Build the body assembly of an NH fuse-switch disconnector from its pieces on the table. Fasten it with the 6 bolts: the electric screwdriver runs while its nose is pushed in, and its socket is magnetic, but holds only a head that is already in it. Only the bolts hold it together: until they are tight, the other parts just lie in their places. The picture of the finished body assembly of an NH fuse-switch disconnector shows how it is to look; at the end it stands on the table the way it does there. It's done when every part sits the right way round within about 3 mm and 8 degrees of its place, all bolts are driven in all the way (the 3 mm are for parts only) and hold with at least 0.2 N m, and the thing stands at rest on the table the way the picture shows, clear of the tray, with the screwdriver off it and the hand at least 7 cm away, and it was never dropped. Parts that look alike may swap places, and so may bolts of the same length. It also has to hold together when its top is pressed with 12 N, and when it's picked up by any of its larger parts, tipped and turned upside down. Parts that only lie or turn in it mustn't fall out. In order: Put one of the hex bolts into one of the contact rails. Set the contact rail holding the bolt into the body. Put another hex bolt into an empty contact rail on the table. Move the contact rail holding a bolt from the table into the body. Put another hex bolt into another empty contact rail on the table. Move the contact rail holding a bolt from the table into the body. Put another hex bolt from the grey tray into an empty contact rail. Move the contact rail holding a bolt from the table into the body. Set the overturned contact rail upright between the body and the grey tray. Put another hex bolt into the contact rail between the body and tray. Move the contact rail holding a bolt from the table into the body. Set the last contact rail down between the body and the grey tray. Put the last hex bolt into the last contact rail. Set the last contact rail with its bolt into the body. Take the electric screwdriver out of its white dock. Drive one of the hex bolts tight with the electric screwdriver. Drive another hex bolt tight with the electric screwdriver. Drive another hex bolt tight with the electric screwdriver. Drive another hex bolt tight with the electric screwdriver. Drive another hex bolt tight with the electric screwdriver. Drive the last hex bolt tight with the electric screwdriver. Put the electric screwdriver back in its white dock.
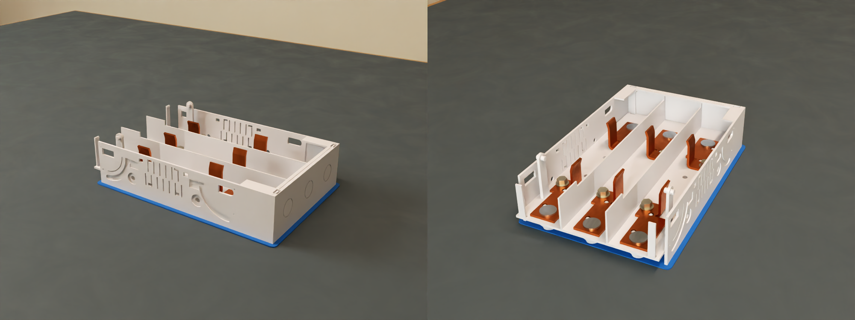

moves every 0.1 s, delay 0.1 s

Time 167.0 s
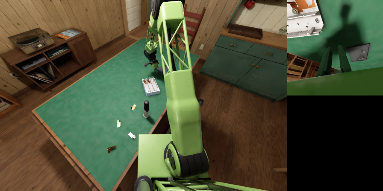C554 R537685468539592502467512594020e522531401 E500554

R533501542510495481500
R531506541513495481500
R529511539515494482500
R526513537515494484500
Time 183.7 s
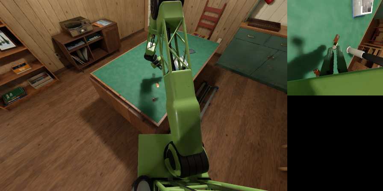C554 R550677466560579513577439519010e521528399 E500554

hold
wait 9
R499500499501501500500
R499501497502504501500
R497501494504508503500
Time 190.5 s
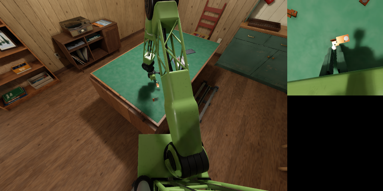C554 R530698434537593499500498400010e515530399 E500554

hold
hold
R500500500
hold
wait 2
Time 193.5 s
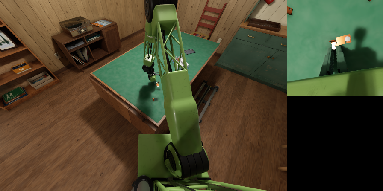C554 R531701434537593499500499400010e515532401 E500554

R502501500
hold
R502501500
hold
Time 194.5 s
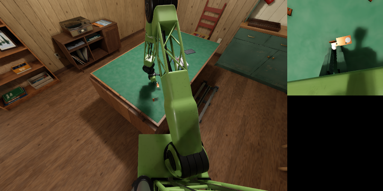C554 R531701434537593499500499400010e516532401 E500554

hold
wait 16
R500501500500500501514
R500501500500500501506
R500501500500500500509
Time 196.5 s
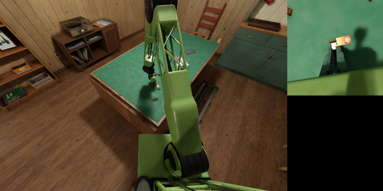C554 R531702434537593499500499400021e516532401 E500554

R500499500
R500498500
R501498500500500504500
R503499500500501509500
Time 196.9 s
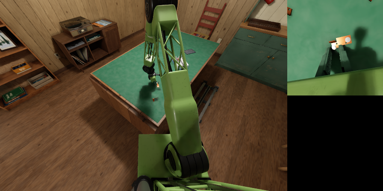C554 R531701434536593499500499400023e517531401 E500554

R505499500500501512500
R505499500500501512500
R505500500500501512500
R504500500500500512500
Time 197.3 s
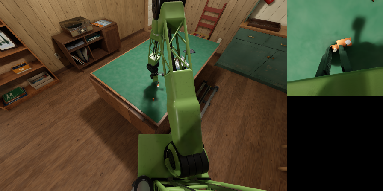C554 R533701433520598499499499400023e527528400 E500554

R503500500500500511500
R503499500501501509500
R503499500501501508500
R502499501500500507500
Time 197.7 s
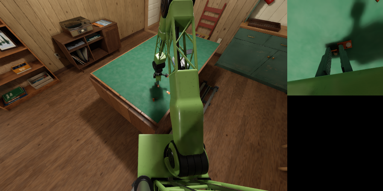C554 R535700433505600500498500400023e536527400 E500554

R502499501500500504500
hold
hold
hold
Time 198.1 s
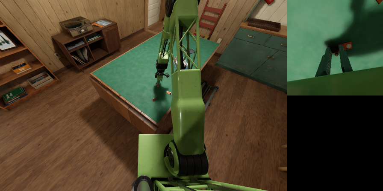C554 R535700434500600500498500400023e538526400 E500554

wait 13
R500500500500500500477
hold
hold
hold
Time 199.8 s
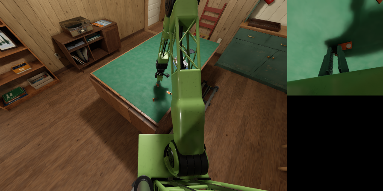C554 R535700434500600500498500400013e538526400 E500554

hold
hold
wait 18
R500497500
R500494500
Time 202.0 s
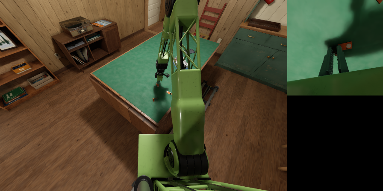C554 R535700434500600500498500400013e538526399 E500554

R500489500
R500486500
R500485500
R501485500
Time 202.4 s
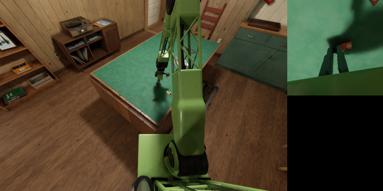C554 R535695434500600500498500400013e538522396 E500554

R505478505
R510471511500499500500
R518473520
R526482529499498500500
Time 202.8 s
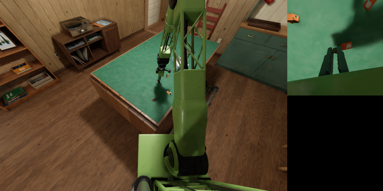C554 R539684437500600500499500400013e542515390 E500554

R531491537
R532497540500498500500
R531501542501497500500
R531503541501498500500
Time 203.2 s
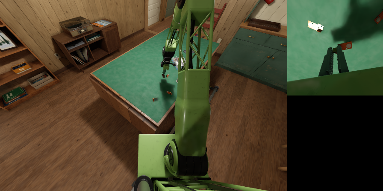C554 R552681454500600499502499400013e552520395 E500554

R532503539501498500500
R533503538501498500500
R532502539501498500500
R531502540500497500500
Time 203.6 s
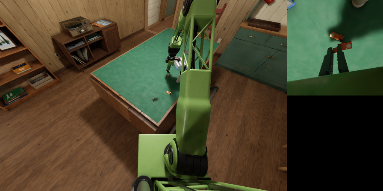C554 R567682471499600499506499400013e561529401 E500554

R532502539
R534501539501498499500
R534499539501498499500
R533499540501498500500
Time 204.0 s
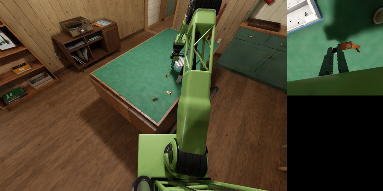C554 R582682489500600499509499400013e570541408 E500554

R531500542501498500500
R529500542501498499500
R526500538501498499500
R524500531500498500500
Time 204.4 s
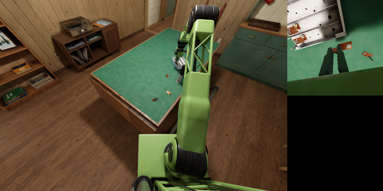C554 R596681507500600499512499401013e577556415 E500554

R518500521
R511500512501499500500
R504499505
R501500502
